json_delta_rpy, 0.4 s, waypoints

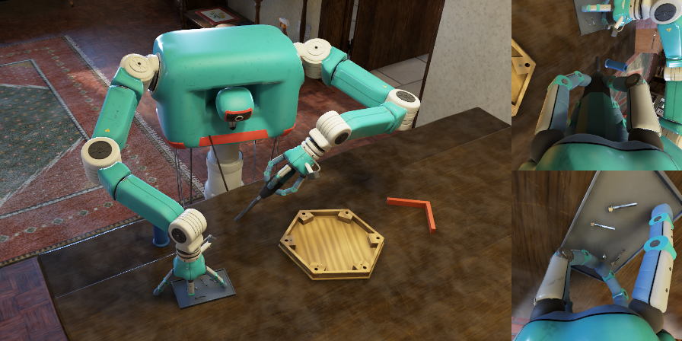R 545 -226 13, 0 0 -100, 99 -12 0, 0, tips 0 -5 110, 87 0 116, 0 6 110, -85 0 117. L 435 22 226, -1 -70 -71, 65 -55 53, 26, tips 0 20 121, 19 0 122, 0 -20 122, -20 0 122. Base. Camera 1527 -386 1104, -77 25 -58, 28 96 4

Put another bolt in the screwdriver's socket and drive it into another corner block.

{"right": {"position": {"x": -32.1, "y": 9.7, "z": 48.0}, "rotation": {"roll": 9.2, "pitch": -1.8, "yaw": 3.8}, "thumb": {"thumb_x": 0.0, "thumb_y": 3.2, "thumb_z": -2.4}, "index": {"index_x": -9.7, "index_y": 0.0, "index_z": 5.2}, "middle": {"middle_x": 0.0, "middle_y": -7.8, "middle_z": -5.9}, "ring": {"ring_x": -0.1, "ring_y": 0.0, "ring_z": 0.0}}, "left": {"position": {"x": -0.2, "y": 0.4, "z": 0.9}, "grip": 0.09, "thumb": {"thumb_x": 0.0, "thumb_y": -28.0, "thumb_z": -18.1}, "index": {"index_x": -40.0, "index_y": -3.0, "index_z": -33.0}, "middle": {"middle_x": 0.0, "middle_y": 42.0, "middle_z": -37.0}, "ring": {"ring_x": 41.0, "ring_y": -2.0, "ring_z": -34.5}}}
